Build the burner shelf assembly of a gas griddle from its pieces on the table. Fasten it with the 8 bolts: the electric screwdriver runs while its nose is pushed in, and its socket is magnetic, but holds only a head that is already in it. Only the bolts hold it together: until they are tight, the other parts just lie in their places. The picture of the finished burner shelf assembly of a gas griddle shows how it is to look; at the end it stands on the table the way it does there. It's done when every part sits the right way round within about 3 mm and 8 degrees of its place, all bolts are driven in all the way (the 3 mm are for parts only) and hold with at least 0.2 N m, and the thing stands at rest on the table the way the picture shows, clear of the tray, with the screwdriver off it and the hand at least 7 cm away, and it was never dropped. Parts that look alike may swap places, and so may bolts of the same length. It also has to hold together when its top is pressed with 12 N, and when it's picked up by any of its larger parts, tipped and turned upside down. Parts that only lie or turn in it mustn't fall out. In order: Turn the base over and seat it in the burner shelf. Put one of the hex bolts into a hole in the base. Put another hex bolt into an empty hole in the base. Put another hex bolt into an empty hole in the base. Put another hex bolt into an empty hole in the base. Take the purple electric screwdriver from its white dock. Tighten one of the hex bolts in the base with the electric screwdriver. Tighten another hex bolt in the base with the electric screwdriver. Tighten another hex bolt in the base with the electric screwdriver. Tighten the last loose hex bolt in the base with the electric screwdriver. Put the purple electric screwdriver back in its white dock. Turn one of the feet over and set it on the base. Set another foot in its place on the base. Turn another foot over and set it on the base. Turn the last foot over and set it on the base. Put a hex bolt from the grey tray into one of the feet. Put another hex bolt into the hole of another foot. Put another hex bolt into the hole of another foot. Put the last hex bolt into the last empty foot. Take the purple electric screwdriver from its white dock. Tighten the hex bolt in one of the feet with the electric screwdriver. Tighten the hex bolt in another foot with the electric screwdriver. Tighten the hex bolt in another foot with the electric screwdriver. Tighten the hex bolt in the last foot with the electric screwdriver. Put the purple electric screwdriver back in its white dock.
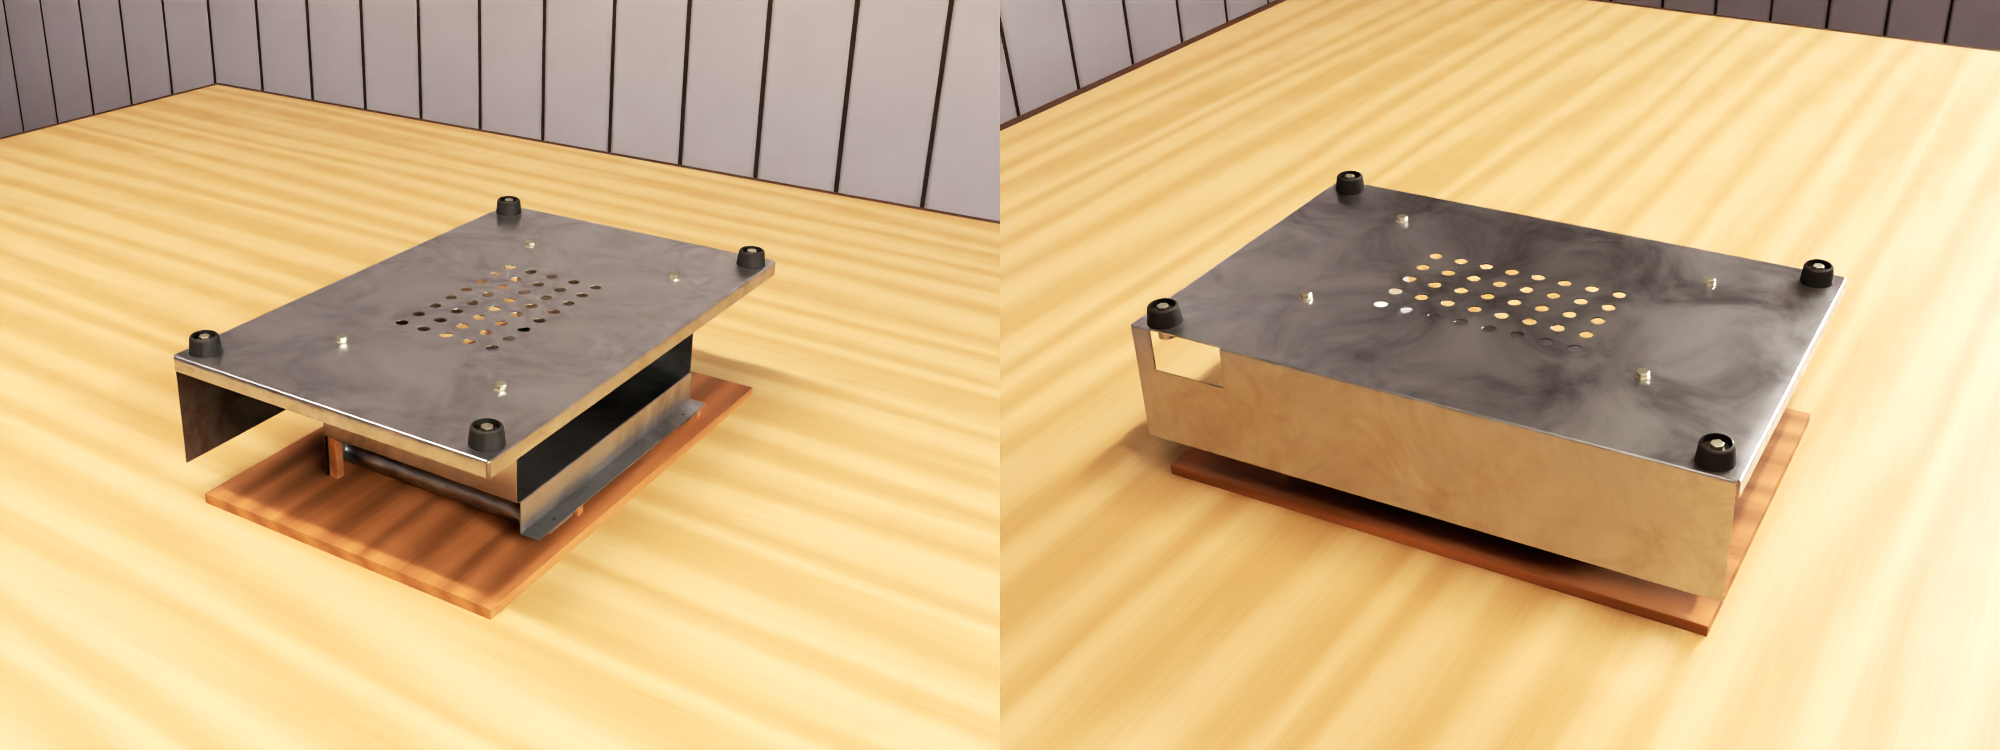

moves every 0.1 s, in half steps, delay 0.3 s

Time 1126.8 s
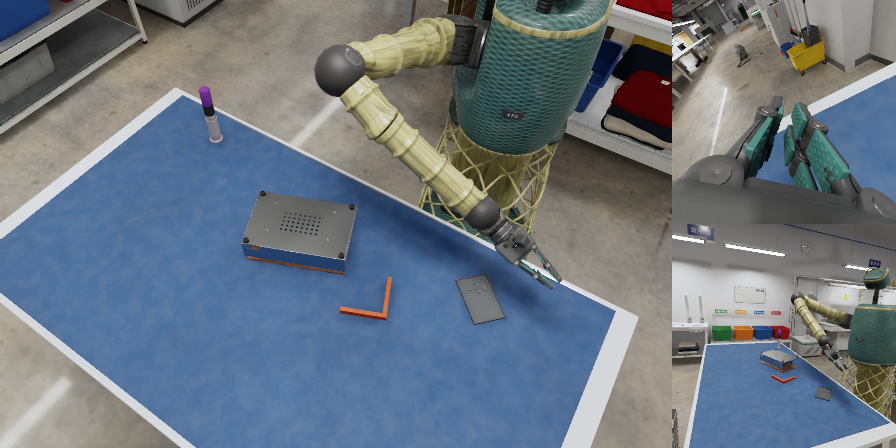C554 R626783415574536444436563456013e495698497

R489588551527476542503
R467590542519478549503
R450586529513480553503
R437582516506482557496
R428576503500484556500
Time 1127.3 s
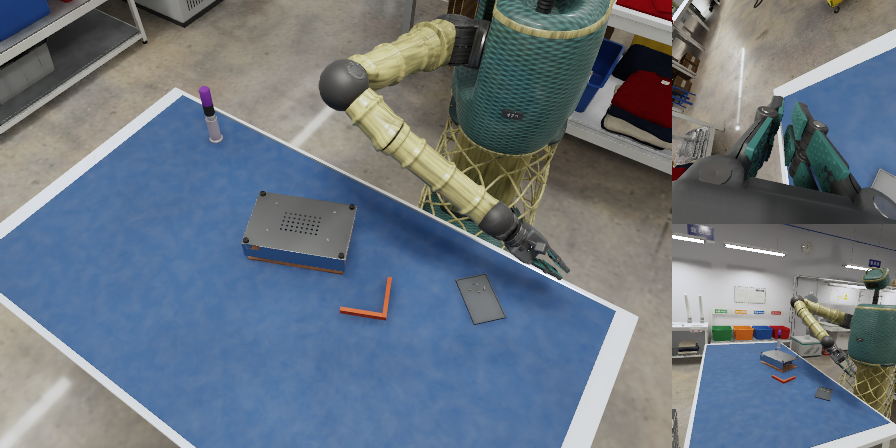C554 R634797429576561477436564458013e501698492

R422568495494486556500
R427558487491488552500
R437550478487490545500
R449546477486492535500
R461546481488494525500
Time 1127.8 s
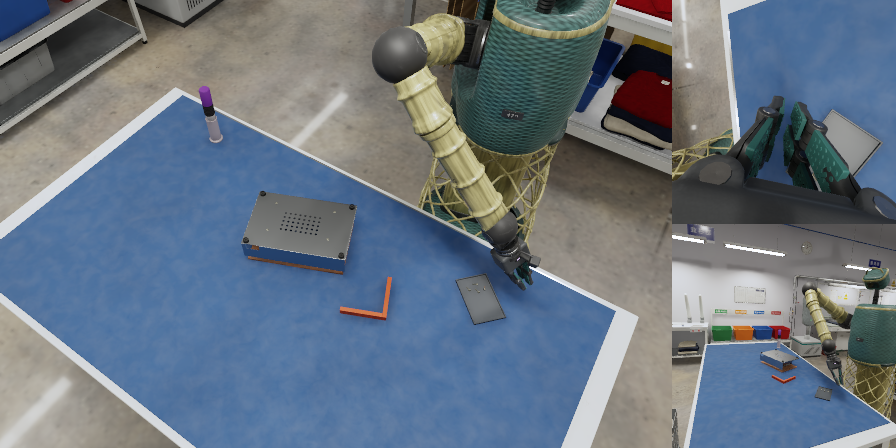C554 R617818433540591489420529448011e532673485

R475542490493496516500
R486534499
R494524504498500504500
R498510504
hold
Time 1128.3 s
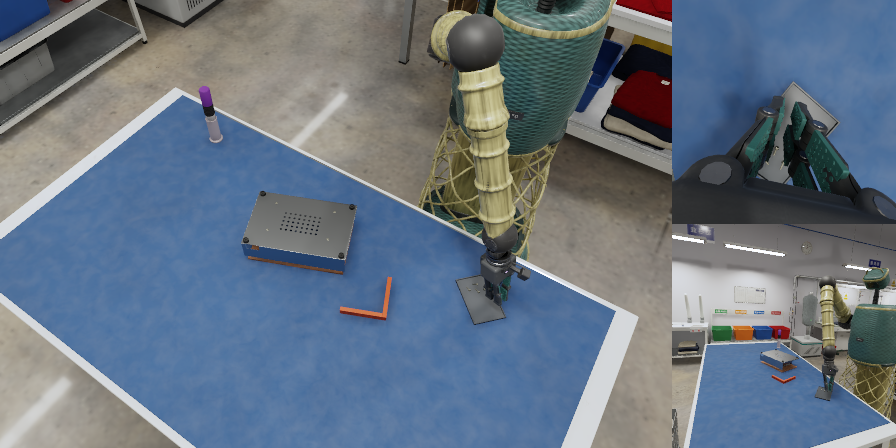C554 R605831428516597481420501440011e566666480

hold
hold
hold
hold
R500500500
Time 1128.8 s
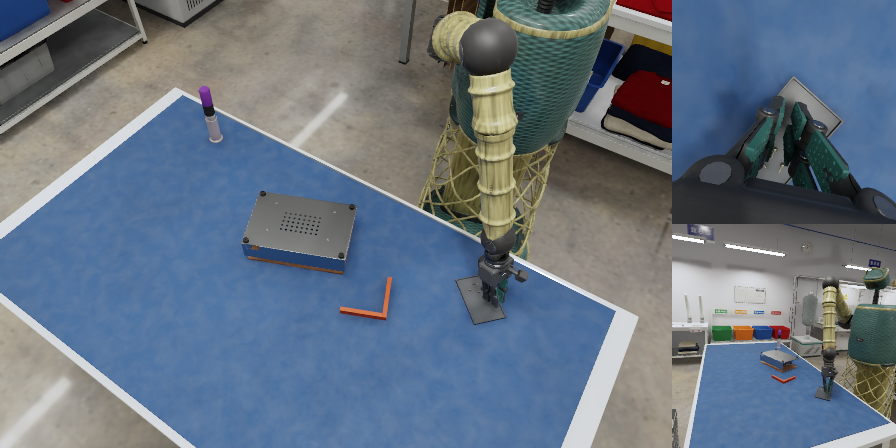C554 R604834428514597480420499440011e571667479

hold
hold
hold
hold
hold
hold
